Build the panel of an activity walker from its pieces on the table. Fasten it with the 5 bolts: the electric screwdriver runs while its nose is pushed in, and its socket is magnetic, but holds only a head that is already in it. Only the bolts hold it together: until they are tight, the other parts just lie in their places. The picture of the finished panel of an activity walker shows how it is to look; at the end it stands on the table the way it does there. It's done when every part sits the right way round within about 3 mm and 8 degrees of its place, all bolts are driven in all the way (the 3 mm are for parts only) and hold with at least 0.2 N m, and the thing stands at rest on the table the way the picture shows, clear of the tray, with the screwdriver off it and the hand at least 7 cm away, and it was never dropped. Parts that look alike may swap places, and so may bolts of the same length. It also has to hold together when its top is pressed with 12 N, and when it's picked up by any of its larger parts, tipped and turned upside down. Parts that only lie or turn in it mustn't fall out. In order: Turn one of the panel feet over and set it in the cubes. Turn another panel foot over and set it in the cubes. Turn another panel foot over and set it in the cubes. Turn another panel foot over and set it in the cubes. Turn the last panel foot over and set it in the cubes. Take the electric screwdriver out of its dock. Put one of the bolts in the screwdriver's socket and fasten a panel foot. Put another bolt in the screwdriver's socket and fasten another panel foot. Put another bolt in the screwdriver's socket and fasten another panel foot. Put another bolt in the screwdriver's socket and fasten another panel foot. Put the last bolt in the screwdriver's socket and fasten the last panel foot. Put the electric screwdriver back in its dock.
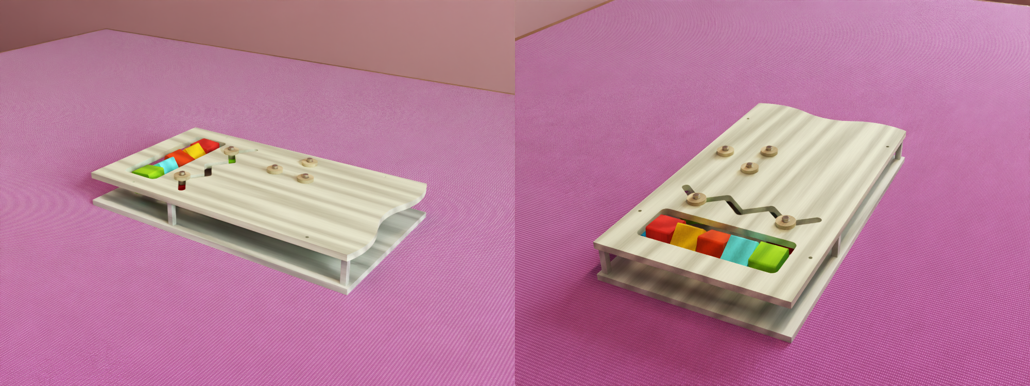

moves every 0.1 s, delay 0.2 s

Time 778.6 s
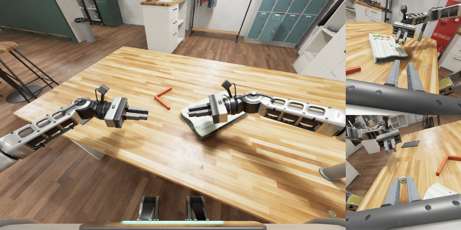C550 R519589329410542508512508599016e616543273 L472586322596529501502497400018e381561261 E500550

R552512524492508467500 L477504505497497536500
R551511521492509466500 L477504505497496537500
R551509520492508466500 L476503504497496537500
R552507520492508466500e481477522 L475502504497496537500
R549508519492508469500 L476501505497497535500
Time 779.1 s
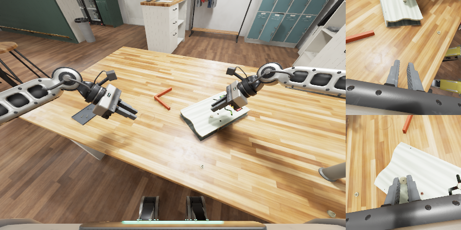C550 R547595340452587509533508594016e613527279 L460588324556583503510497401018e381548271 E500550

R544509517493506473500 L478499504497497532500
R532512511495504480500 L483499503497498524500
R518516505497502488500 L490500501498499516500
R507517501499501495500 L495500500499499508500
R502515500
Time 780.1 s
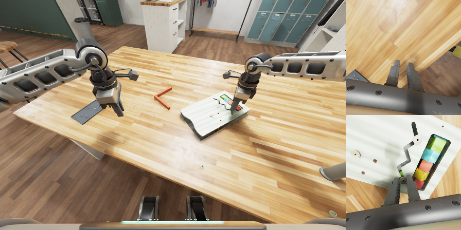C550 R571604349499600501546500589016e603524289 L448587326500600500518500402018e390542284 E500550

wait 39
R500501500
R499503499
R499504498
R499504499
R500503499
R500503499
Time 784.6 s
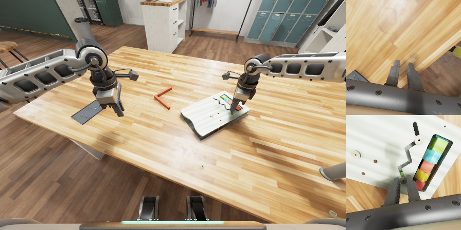C550 R570606348499600501546500589016e603524289 L448587326500600500518500402018e390542284 E500550

hold
hold
R501502500
hold
R502502500
hold
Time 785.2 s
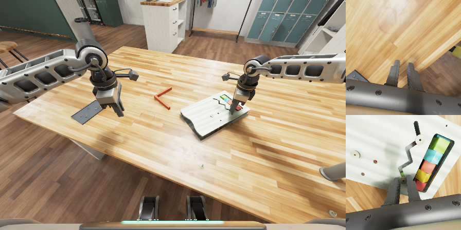C550 R570606348499600501546500589016e603525289 L448587326500600500518500402018e390543284 E500550

hold
R501501501
R501502501
R501503500
hold
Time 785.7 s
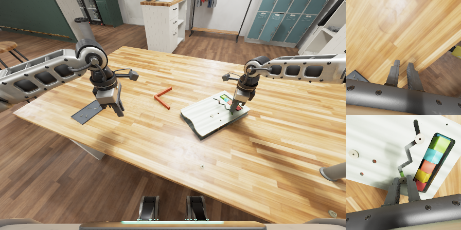C550 R571607348499600501546500589016e603525289 L448587326500600500518500402018e390542284 E500550

R501502500
R501502500
hold
hold
hold
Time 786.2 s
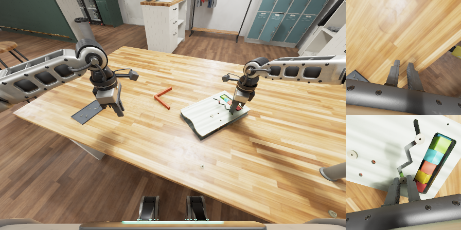C550 R571608348499600501546500589016e603525289 L448587326500600500518500402018e390542284 E500550

hold
hold
hold
hold
hold
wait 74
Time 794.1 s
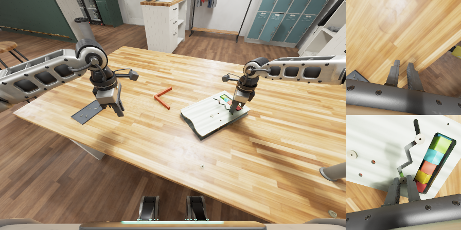C550 R571608348499600501546500589016e603525289 L448587326500600500518500402018e390542284 E500550

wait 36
R500501499499500499515
R500501499499500499508
R500500500500500500500
R500496500
R500491500
R500483501
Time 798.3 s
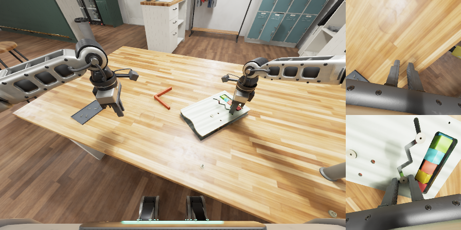C550 R571608348500600500546500589024e603525289 L448587326500600500518500402018e390542284 E500550

R500476501
R500477501e501487498
R499482501
R499490500
hold
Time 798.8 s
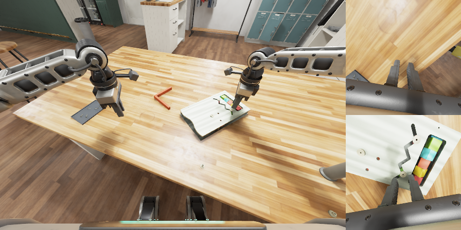C550 R571599348500600500546500589024e604521288 L448588326500600500518500402018e390543284 E500550

hold
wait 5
B500500499
R502500499 L502500501500501501500 B500500492
R509500495500502500500 L508500503500502501500 B500500479
R519500489500504500500 L516500506500504500500 B500500463
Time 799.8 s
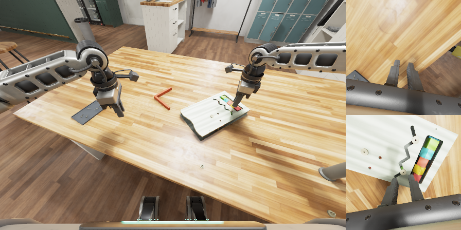C550 R571597348500600500546500589024e604520288 L448588326500600500518500402018e390543284 E500550

R526500485500506500500 L522500509500506500500 B500500449
R527500483500506500500 L523500509500506500500 B500500439
R523500484500505500500 L521499508500506500500 B500500432
R517500487500504500500 L516499506501504500500 B500500428
R512500491500503500500 L511500504501503500500 B500500427
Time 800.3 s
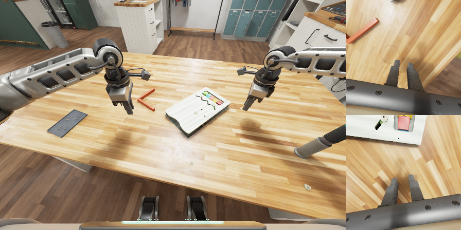C550 R582597342500600500553500585024e610520283 L458588330500600499509499400018e395543288 E500550

B500500431
R498500501 L498500499500500500500 B500500439
R491499507500498500500 L491500497500498500500 B500500450
R484499511500496500500 L486500495500496500500 B500500462
R479500515500495500500 L481500493500495500500 B500500477
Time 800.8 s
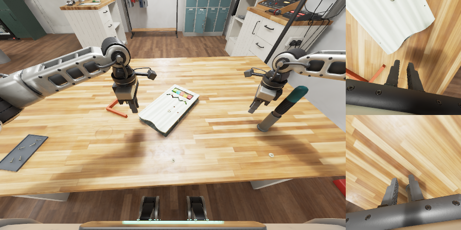C550 R584597340499600501555500583024e614521277 L460588331499600500506500400018e400543293 E500550

R474501517500494499500 L477500491500494500500
R473500516500494499500 L477501491500494499500
R478499513500495500500 L482501492500495499500
R489500507 L490500495500497500500
R496501503
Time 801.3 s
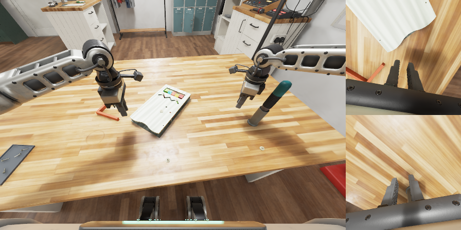C550 R573597347500600501547500588024e607521285 L450588327500600500515500401018e393543287 E500550

R499500501 L499500500
L499500500
hold
R499500500500499500500
hold
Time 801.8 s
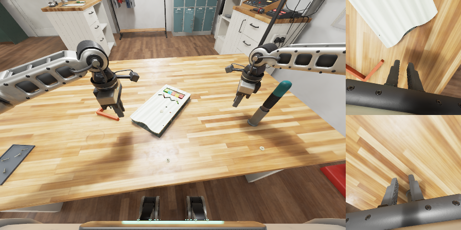C550 R571597348500600500546500589024e605521287 L448588326500600500517500401018e390543284 E500550

R500500500500500500500
hold
R501500500
hold
hold
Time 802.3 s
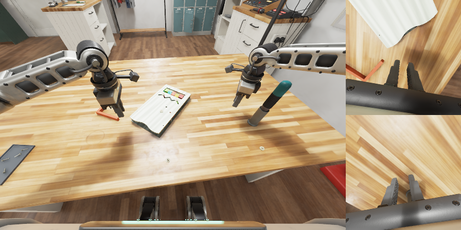C550 R571597348500600501546500589024e605521287 L448588326500600500517500401018e390543284 E500550

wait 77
R497500498 L500500503
R493501495500500500504 L499501509
R486501488500498500500 L499501517
R477501480500497500500 L500501525
R468500474500496500500 L501501525
R462499470500496500500 L500501519
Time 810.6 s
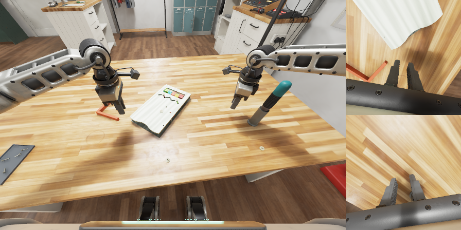C550 R567597345500600501544500590028e605521287 L448588331500600500517500401018e392543286 E500550

R460499469500496500500 L500501510
R461500470500495500504 L500500504
R461501472499495500500e487495511 L500500501
R459501473499496501500
R459502472500496501500
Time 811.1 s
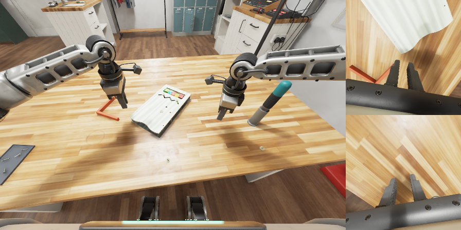C550 R544598327500600501536499593032e601519290 L448589338500600500517500401018e396543290 E500550

R461503470500495500500
R460502470499495500500e473497516
R457502471499495500500
R457501472500496500504
R458501471500496500503
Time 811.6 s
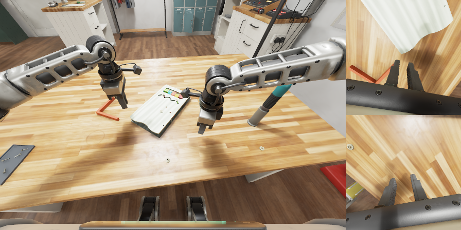C550 R522598312500600500528500596032e588517298 L448588338500600500517500401018e396543290 E500550

R460502471500495501500
R460502470500495501500
R462504471500496500500
R466507475500496500500
R475513483e469507505
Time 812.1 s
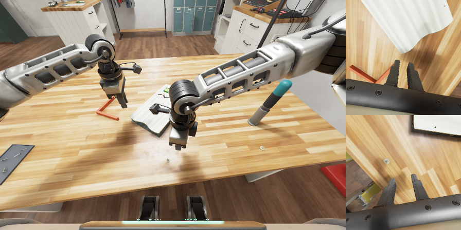C550 R500599296500600500520500598035e567518306 L448588338500600500517500401018e396543290 E500550

R485519490499498501500
R493520496
R497517500
R500510501
R501504500
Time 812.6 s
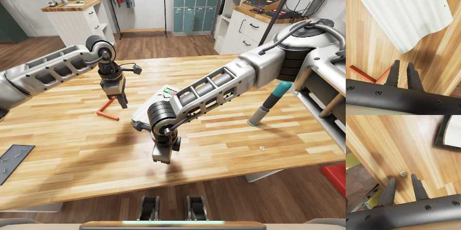C550 R493608291500600500517500599035e557524308 L448589338500600500517500401018e396543289 E500550

R500501500
hold
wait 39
R501502500500500500490
R502507500
R503511499500500500493
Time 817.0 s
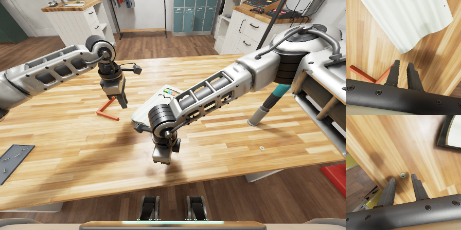C550 R493609291499600500517500599035e557525308 L448589338500600500517500401018e396543289 E500550

R502513499
R501512499
R499511500
R499508499500500500496
R500504500
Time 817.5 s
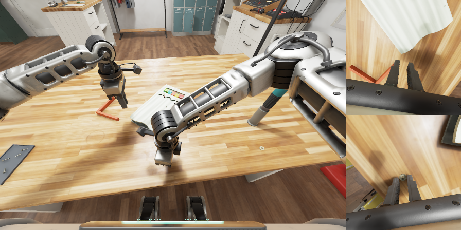C550 R493615291499600500517500599018e557529308 L448589338500600500517500401018e396543289 E500550

R500501501
hold
hold
R500500500500500500486
hold
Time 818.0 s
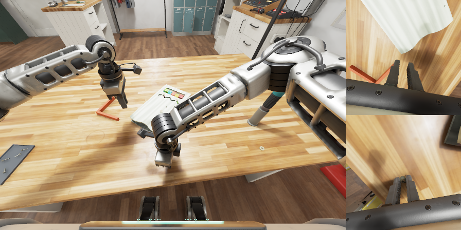C550 R493617291500600500517500599014e556530308 L448589338500600500517500401018e396543289 E500550

hold
hold
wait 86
R500497499 L501500500500500498500
R500491499 L503500499500500495505
R500480500 L507500496501500490500
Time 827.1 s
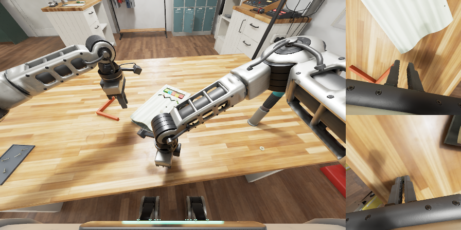C550 R493617291500600500517500599007e556530308 L448589338500600500517500401018e396543289 E500550

R500470501500500501500 L512500494502501484500
R498463508501499507500 L517501491502502478500
R496461519501499515500 L521501489502503473500
R493465531500498523500 L523500489503503470500
R491472540500496530500e559508485 L522499489503503469503
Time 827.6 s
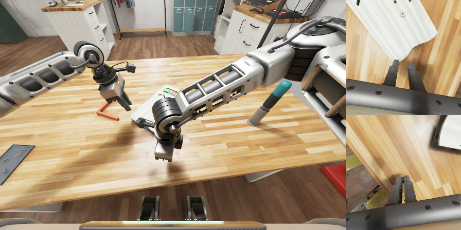C550 R493603293492600501516500599007e561523307 L455589335528596502515498401023e391546284 E500550

R491479543501496535500 L521498488502503468500
R494482541502497537500 L520496487502503468500
R495485533503497538500 L519495488503503469500
R494487525504497538500 L518495488503502469504
R492491517504498536500 L516496489502502470500
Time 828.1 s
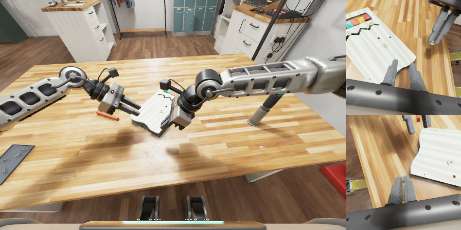C550 R489589314438578500508506599007e590529299 L466588328576565503507496400026e383554269 E500550

R492495510503498533500 L514496491502502472500
R493497505503499532500 L514496491502502475500
R493497502503499531500e491565466 L513496491502502477500
R494497499503499529500 L511496492502502480500
R496498499503499522500 L507498494502502485505
